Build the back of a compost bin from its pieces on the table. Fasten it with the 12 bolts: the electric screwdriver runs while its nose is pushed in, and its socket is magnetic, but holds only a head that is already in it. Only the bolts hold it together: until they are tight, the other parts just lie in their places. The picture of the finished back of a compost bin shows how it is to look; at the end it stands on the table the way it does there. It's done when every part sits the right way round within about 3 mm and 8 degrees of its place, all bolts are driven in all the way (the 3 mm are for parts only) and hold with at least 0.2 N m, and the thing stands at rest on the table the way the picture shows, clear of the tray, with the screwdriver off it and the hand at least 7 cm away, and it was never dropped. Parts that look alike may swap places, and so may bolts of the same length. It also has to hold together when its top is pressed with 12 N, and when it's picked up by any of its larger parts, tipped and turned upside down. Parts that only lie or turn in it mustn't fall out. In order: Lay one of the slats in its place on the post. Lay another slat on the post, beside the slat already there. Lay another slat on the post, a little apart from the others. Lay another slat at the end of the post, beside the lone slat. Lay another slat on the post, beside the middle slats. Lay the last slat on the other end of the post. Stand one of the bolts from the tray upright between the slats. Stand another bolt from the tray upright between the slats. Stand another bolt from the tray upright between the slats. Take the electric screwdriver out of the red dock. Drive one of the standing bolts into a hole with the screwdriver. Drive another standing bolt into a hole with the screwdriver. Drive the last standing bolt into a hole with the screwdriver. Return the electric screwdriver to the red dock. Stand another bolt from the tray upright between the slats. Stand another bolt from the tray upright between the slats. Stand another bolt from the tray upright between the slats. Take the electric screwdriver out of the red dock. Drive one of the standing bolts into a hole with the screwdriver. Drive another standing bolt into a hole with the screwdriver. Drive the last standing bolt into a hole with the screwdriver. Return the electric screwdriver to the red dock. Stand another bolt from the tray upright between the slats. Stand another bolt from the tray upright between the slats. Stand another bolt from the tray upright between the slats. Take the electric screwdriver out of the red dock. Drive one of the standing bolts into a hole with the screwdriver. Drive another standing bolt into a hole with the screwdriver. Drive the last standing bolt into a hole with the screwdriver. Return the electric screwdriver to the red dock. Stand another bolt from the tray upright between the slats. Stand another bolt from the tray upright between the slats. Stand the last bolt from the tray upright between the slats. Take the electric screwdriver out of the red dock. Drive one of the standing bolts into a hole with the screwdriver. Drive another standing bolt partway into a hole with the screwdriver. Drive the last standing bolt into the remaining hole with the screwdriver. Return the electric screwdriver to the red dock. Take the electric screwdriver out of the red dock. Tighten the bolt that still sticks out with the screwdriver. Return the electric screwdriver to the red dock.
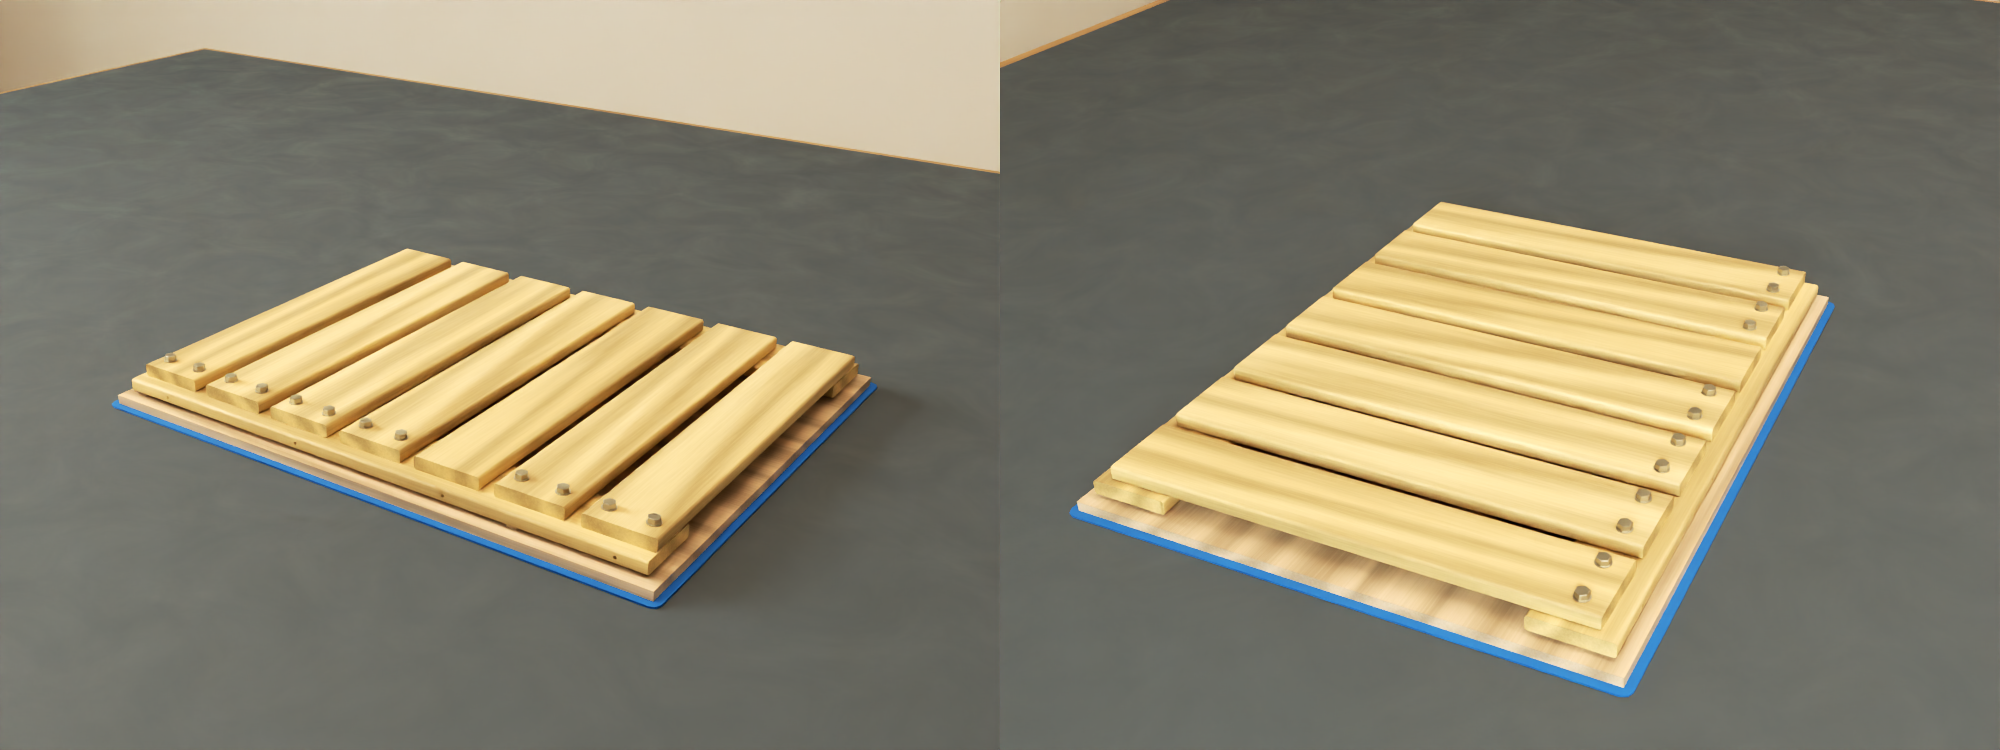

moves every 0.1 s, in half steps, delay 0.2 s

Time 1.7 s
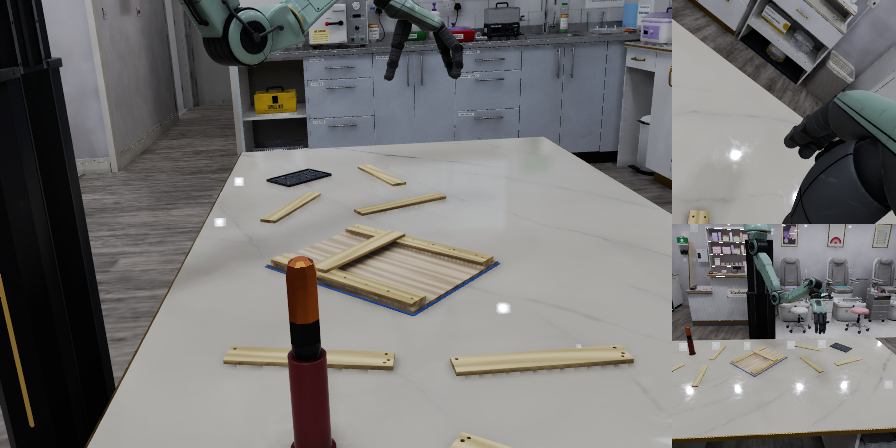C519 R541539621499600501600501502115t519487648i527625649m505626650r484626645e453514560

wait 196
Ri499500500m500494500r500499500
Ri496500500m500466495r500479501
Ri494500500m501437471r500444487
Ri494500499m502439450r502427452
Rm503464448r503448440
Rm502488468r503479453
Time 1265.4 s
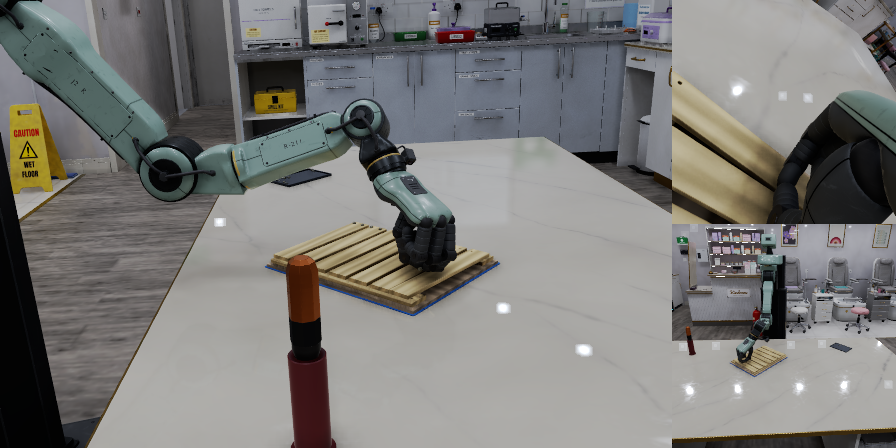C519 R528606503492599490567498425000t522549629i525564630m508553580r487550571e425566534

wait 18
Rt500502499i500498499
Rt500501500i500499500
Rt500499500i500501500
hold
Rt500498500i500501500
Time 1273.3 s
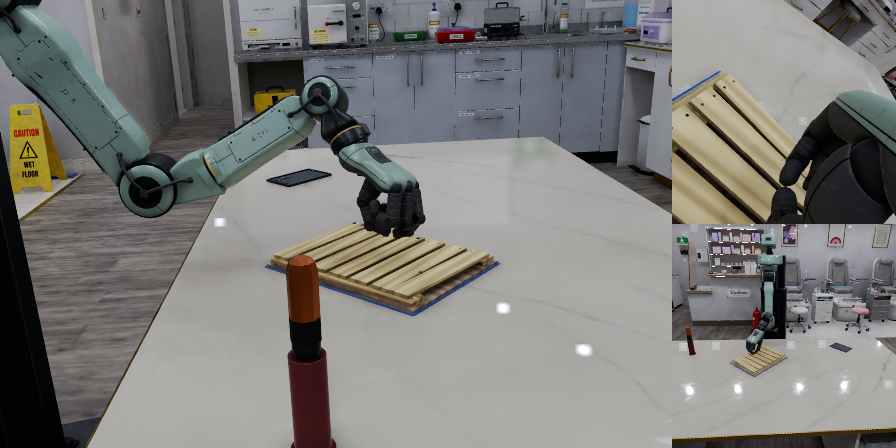C519 R515597524496599489582497443000t522545629i524569631m508552589r487548580e409576541

R465504589503474500500
R466504591504474499500
R466504591504474499500
R467504593503474500500
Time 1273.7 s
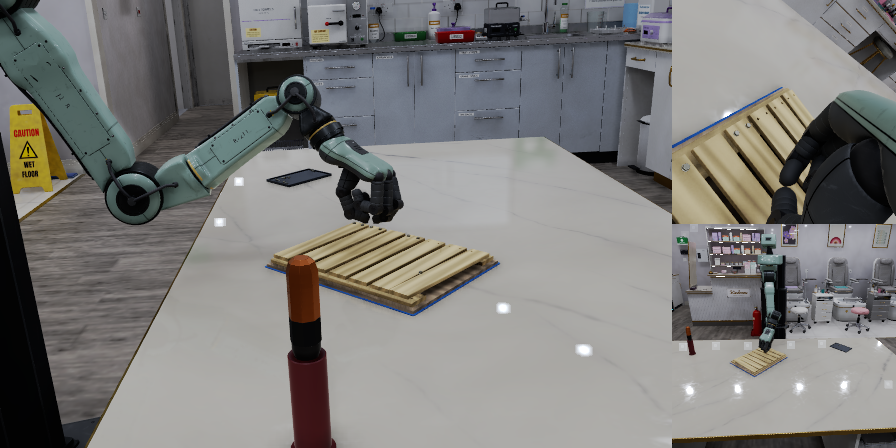C519 R507598545499599490592497461000t522545629i524569631m508552589r487548580e400580546

R467504593503476500500
R466502591504476502500
R466500591504474502500
R467500593503474500500
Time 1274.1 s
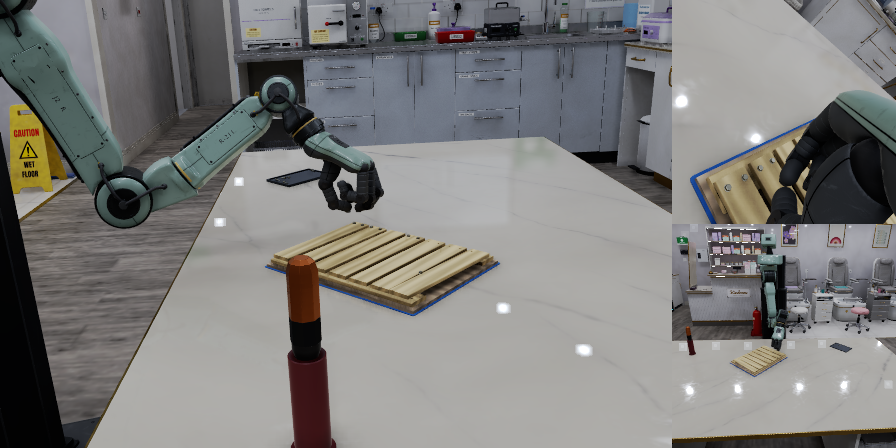C519 R499599565501600492598497479000t522545629i524569631m508552589r487548580e394582550

R467500593503474500500
R465500592506474501500
R465498589506474501500
R467498588504474502500
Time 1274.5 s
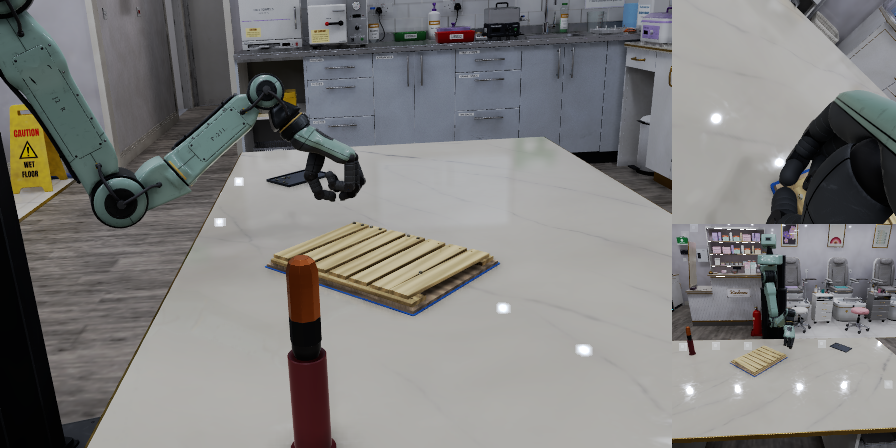C519 R491598586503600493600497499000t522545629i524569631m508552589r487548580e391583553

R467498588503474500500
R466498591503474500500
R466500591504474502500
R467502593504474502500
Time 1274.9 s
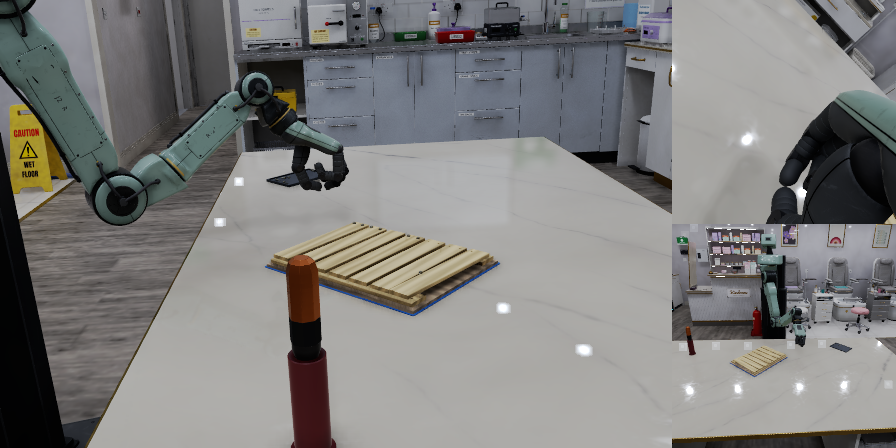C519 R484598606504600496598497519000t522545629i524569631m508552589r487548580e389583558

R469504591504474502500
R469506591504476502500
R466510591504476502500
R464514588503474500500
